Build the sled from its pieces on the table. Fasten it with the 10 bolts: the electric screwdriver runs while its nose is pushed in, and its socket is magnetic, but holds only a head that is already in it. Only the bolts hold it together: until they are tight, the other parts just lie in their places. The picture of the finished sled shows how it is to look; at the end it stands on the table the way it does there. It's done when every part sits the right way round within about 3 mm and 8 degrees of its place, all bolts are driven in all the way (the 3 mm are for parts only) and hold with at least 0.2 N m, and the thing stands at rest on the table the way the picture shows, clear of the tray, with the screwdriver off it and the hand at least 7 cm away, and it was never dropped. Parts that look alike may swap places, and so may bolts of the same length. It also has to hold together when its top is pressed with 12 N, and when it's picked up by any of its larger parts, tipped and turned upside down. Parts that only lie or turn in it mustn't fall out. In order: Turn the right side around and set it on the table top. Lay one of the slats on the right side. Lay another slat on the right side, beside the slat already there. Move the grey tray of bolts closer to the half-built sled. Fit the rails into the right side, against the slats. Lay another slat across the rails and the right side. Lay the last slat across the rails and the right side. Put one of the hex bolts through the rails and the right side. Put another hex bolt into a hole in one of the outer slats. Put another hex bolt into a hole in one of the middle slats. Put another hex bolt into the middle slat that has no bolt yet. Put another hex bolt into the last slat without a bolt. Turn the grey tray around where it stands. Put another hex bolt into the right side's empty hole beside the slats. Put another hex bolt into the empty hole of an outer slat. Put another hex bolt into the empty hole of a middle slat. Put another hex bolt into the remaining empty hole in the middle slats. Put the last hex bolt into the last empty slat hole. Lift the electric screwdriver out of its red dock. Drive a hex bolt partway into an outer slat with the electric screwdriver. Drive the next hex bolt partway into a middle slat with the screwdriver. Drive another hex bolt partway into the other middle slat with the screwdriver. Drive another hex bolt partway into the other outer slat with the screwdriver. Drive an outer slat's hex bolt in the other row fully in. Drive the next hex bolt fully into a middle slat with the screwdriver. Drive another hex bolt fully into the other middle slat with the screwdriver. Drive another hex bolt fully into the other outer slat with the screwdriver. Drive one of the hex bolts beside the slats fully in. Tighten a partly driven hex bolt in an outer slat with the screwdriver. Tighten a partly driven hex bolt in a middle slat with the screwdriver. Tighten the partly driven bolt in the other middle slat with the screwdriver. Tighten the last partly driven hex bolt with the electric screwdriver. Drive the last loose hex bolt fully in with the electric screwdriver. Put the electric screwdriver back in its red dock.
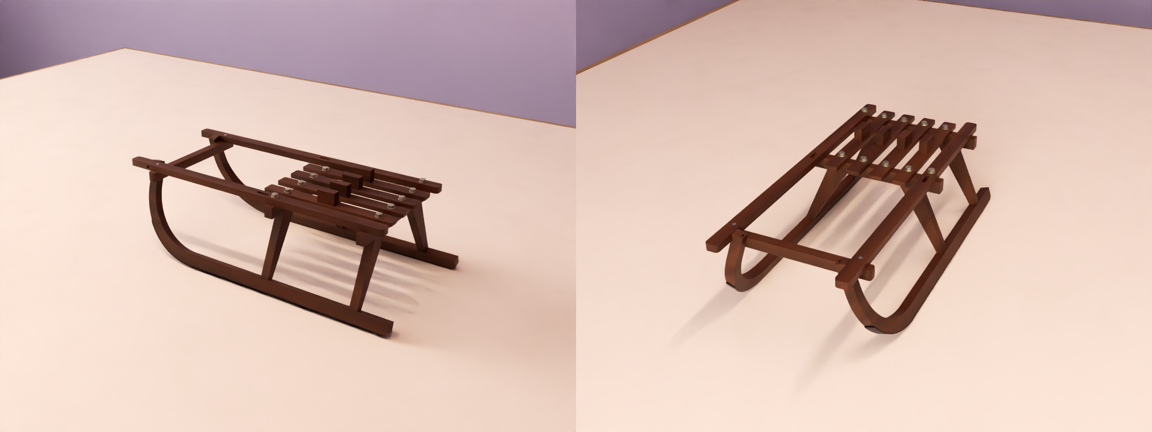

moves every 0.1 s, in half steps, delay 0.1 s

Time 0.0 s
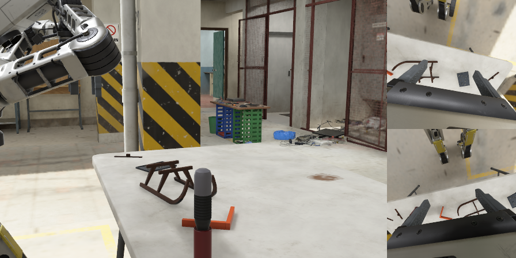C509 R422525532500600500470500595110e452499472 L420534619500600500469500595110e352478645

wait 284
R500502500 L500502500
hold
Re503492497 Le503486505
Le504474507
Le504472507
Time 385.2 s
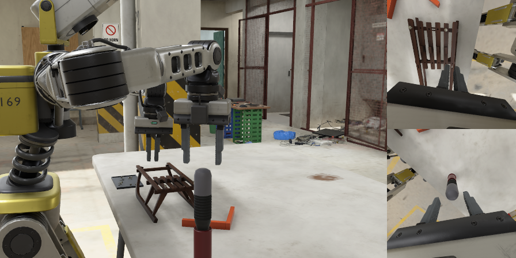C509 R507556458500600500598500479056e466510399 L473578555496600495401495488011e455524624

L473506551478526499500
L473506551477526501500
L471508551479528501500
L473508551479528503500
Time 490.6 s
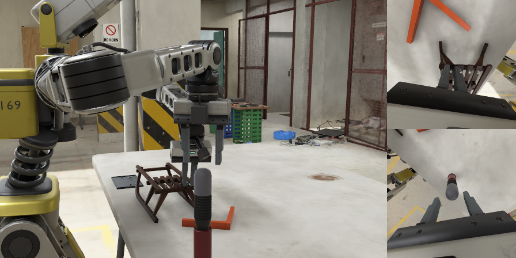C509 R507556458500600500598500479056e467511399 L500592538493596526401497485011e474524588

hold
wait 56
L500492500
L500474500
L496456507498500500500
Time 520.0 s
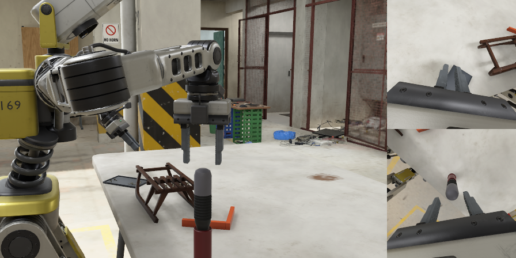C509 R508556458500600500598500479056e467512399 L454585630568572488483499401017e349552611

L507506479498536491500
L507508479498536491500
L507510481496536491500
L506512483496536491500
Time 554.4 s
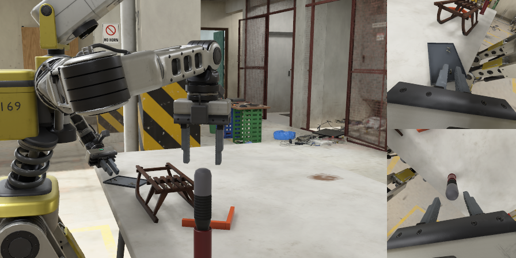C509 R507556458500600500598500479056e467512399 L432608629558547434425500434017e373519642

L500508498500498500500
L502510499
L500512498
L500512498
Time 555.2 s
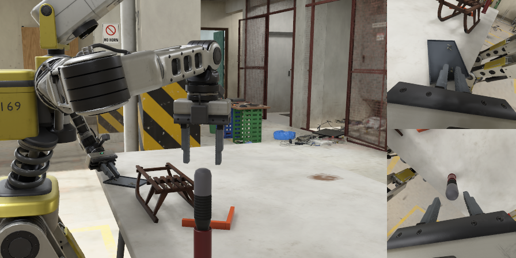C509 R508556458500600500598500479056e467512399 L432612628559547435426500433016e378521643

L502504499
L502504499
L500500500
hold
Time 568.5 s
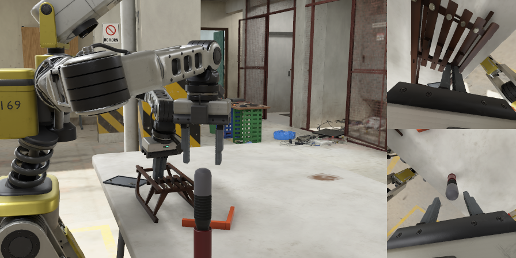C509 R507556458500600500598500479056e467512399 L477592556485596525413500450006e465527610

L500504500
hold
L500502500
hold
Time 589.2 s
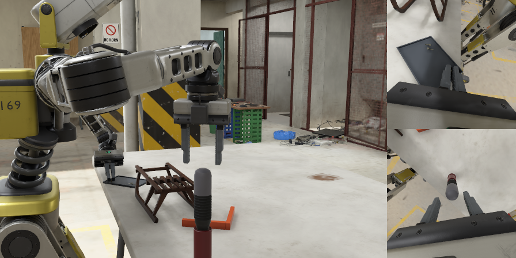C509 R507556458500600500598500479056e467512399 L429613623521557421403500474006e384521645

L502466500504496501500
L506442499510488502500
L512424495515480506500
L521424491519474507500
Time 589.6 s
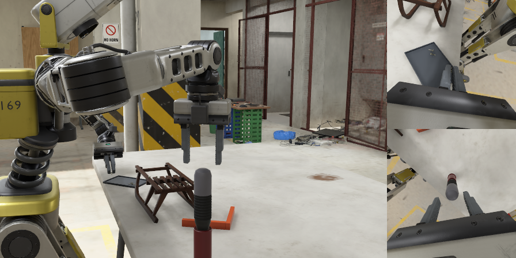C509 R508556458500600500598500479056e467512399 L430603623526562426405500467006e375517642

L532432489520472509500
L545444486520472511500
L552456482520472511500
L557468479517472513500
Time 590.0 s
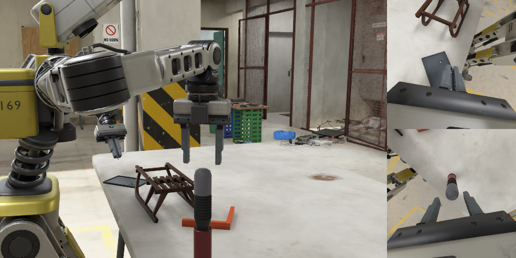C509 R507556458500600500598500479056e467512399 L439588620535576445416500446006e360509634

L557476477517472515500
L558484475517472515500
L558488475515472514500
L556492473515472516500
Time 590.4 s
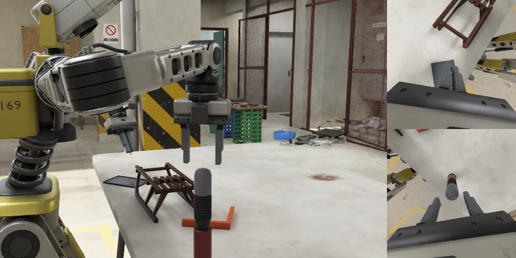C509 R507556458500600500598500479056e467512399 L451585615535585461427500432006e364508637

L554494472515472516500
L554494472514470518500
L552494472514470518500
L550492471514470518500
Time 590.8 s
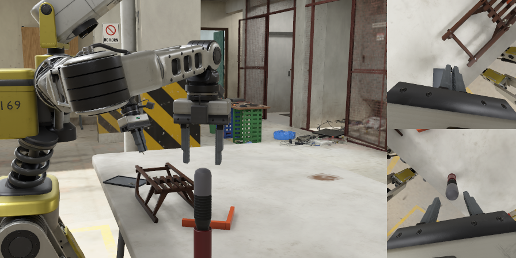C509 R507556458500600500598500479056e467512399 L463583609530593478442499418006e377514643

L547492468512470519500
L544490464511472521500
L541490461509472521500
L539490458509472521500e614524487
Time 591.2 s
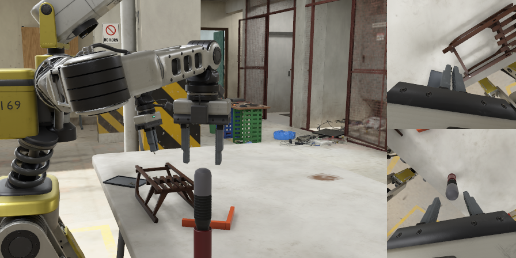C509 R507556458500600500598500479056e467512399 L473581601518598492461500408006e400525647

L538490456507472522500
L534490453507472522500
L531490450505472522500
L526490447502472523500
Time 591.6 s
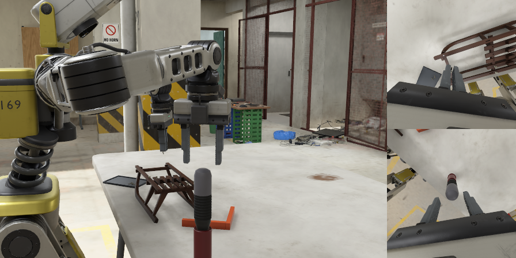C509 R508556458500600500598500479056e467512399 L481579591502600500482500402006e425529642

L522490446502472523500
L517490440502472523500e575494457
L510492436501474523500e566482459
L502496433499474522500e556482458
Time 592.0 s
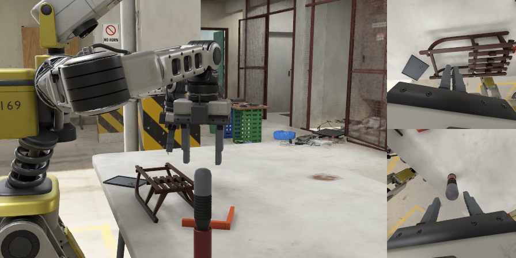C509 R507556458500600500598500479056e467512399 L485576578484599500503501400006e444530632

L497502429497472522500e547484460
L490518432495472521500
L486534439495474519500
L490544458496480516500
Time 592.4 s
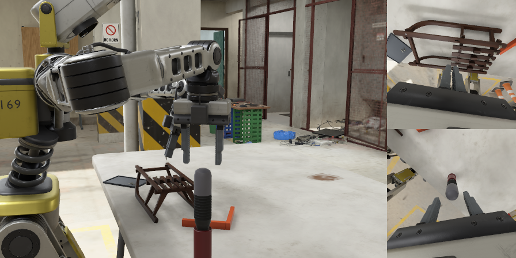C509 R507557458500600500598500479056e467511399 L484579563468595493524501403006e455528623

L493548480495486511500
L496540493497492505500
L500528500500496502500
L500514500
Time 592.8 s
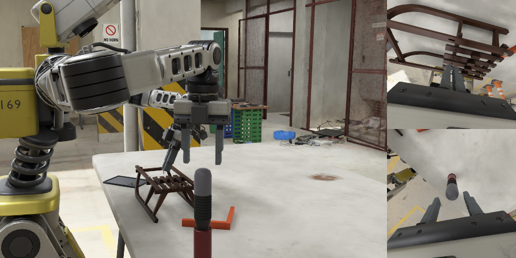C509 R507556458500600500598500479056e467512399 L483588559462592488533501406006e456534620

hold
hold
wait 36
L500502500
L500504500
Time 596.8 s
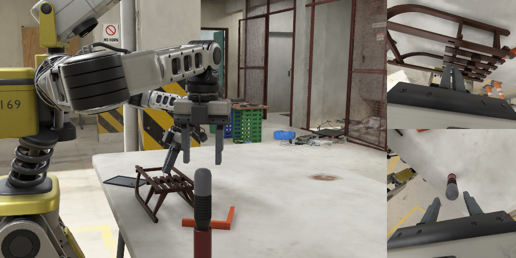C509 R507556458500600500598500479056e467512399 L483589559462592487533501406006e456535620

L498506500
L498506500
hold
L500502500
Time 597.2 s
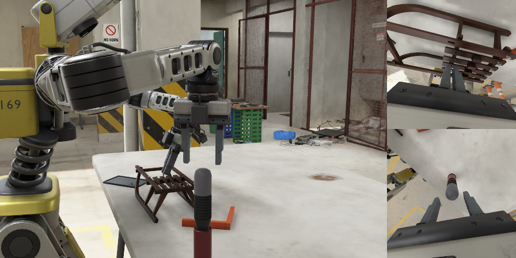C509 R507556458500600500598500479056e467512399 L483590559462592487533501406006e456536620

hold
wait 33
L500502500502502500500
L500502500508504502500
L500502500510504500500
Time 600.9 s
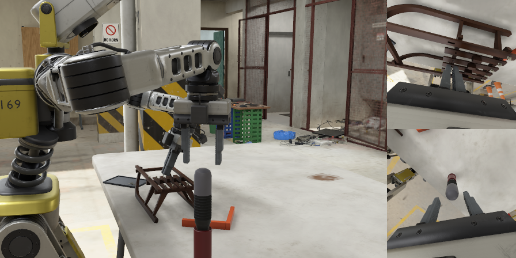C509 R507556458500600500598500479056e467512399 L482591559462592489532502405006e457536619

L500502500
L500502502
L500504500
L500506500498500500500
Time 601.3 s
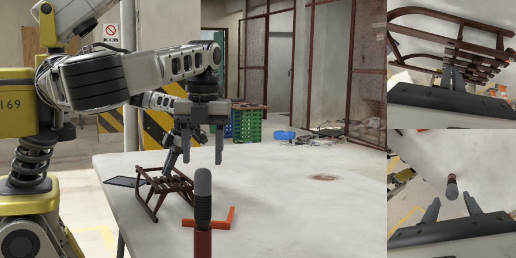C509 R507556458500600500598500479056e467512399 L482591559462592493531506405006e457535618

L498506500497500497500
hold
L500504500499498498500
L500504500
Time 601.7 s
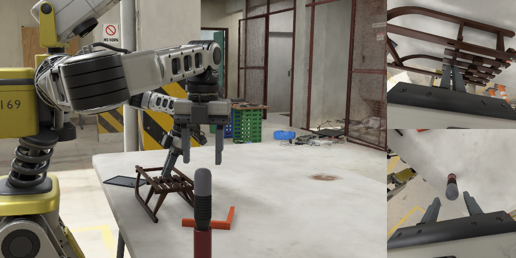C509 R507556458500600500598500479056e467512399 L482592559463593492531504405006e456536619

hold
L500502500
hold
hold
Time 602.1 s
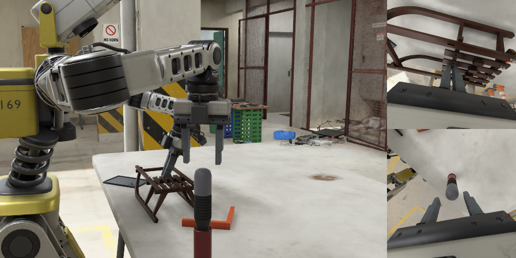C509 R507556458500600500598500479056e467512399 L482593559464593491532503405006e456536619

L498502500
hold
L500500500
hold
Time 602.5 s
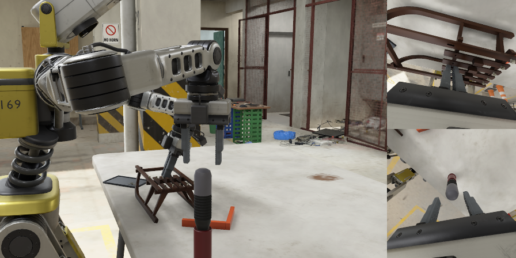C509 R507556458500600500598500479056e467512399 L482593559464593491532503405006e456536619

hold
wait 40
L498500500496498499500
L496500501494498499500
L496500501494498499500
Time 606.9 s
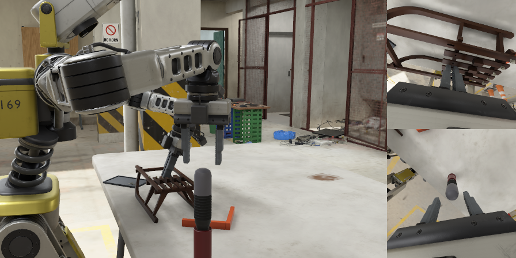C509 R508556458500600500598500479056e467512399 L482593559464593490533502405006e456536620

hold
L500502500
hold
hold
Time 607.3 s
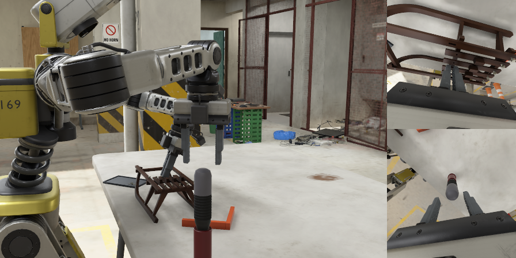C509 R507556458500600500598500479056e467512399 L482593559465593487533499406006e454537621

hold
hold
hold
hold
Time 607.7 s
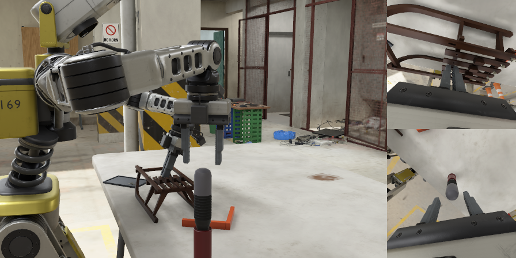C509 R507556458500600500598500479056e467512399 L482593559465593487533500406006e454537621

hold
hold
hold
hold
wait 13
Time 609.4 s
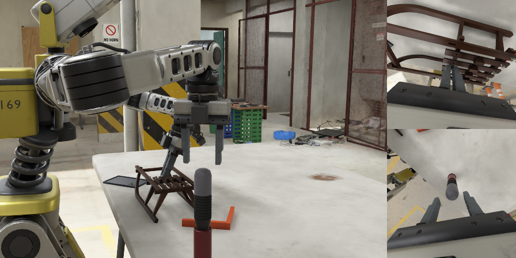C509 R507556458500600500598500479056e467512399 L482593559465593487533500406006e454537621

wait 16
L500502500501500502500
L504502501502502509500
L506502499501504513500
hold
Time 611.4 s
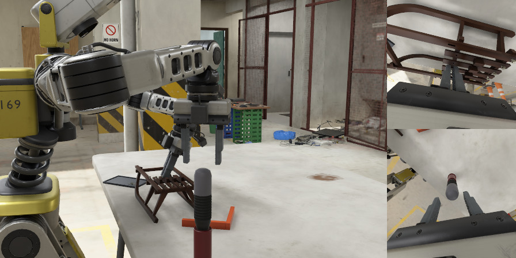C509 R507556458500600500598500479056e467512399 L482593559460591488532502405006e455537620

L500502500501500502500
L500502500
hold
hold
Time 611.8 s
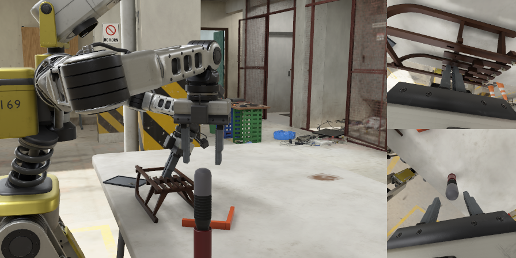C509 R507556458500600500598500479056e467512399 L483593559458590489532503405006e457537618

hold
hold
hold
hold
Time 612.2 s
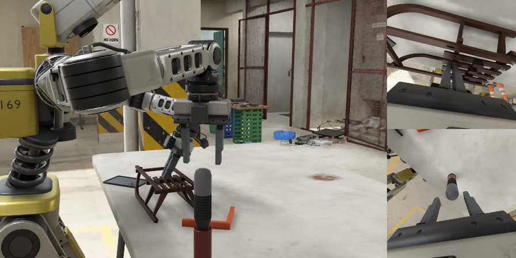C509 R507556458500600500598500479056e467512399 L482593559458590489532503405006e457537618

hold
hold
hold
hold
hold
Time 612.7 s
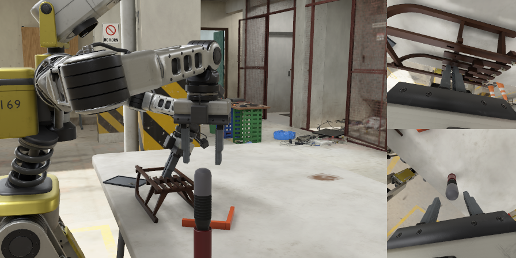C509 R507556458500600500598500479056e467512399 L482593559458590489532503405006e457537618

hold
hold
hold
hold
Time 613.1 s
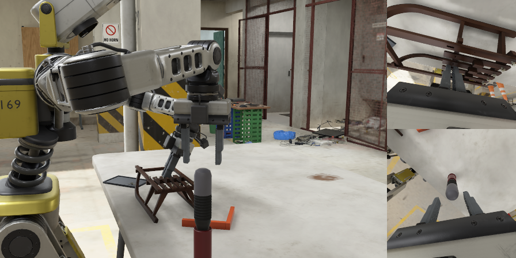C509 R507556458500600500598500479056e467512399 L483593559458590489532503405006e457537618

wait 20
L500500500
L500500500500500500505
hold
hold
hold
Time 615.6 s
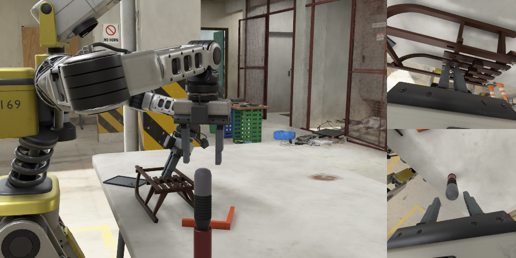C509 R507556458500600500598500479056e467512399 L482593559458590489532503405011e457537618

hold
hold
hold
hold
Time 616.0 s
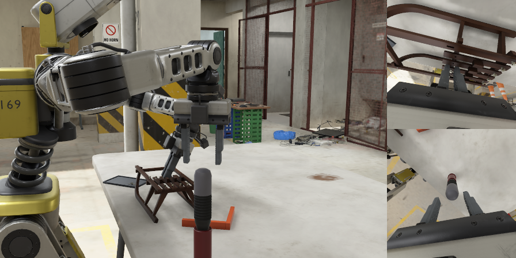C509 R507556458500600500598500479056e467512399 L482593559458590489532503405011e457537618

hold
hold
hold
hold
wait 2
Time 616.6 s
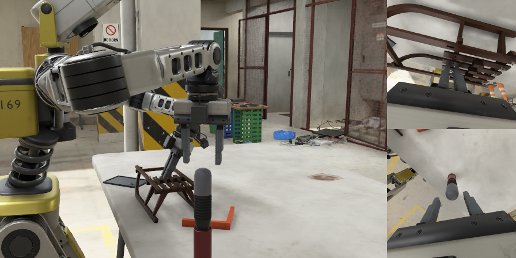C509 R507556458500600500598500479056e467512399 L482593559458590489532503405011e457537618

hold
hold
hold
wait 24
L500496500
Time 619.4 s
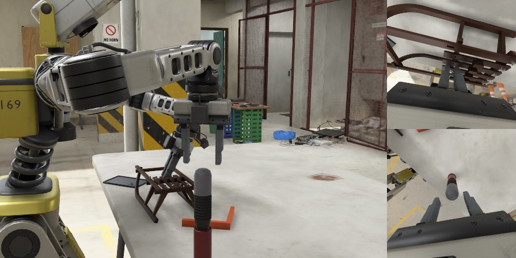C509 R507556458500600500598500479056e467512399 L483593559458590489532503405011e457537618

L500482500
L500466502
L493448513501502496500
L485442529502502490500
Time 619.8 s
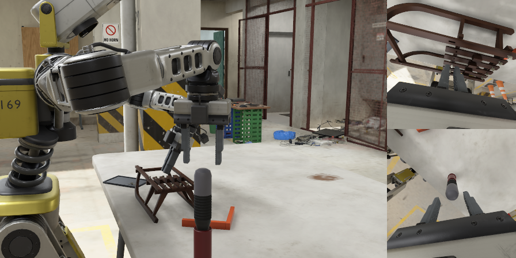C509 R508556458500600500598500479056e467512399 L482587559458590489532503405011e457535618

L470464554503502486500
L458496576503504486500
L454518585504504484500
L452528585504504484506
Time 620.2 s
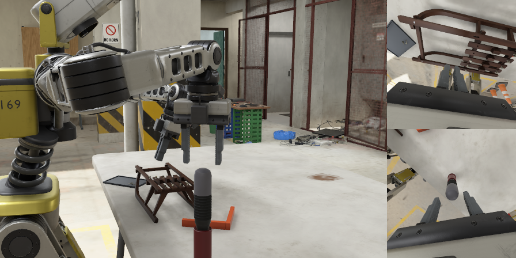C509 R507556458500600500598500479056e467512399 L475582573468594492530502405011e447530630

L453530583504504484500
L455530582504504483500
L455530582504504483500
L455528584504504483500
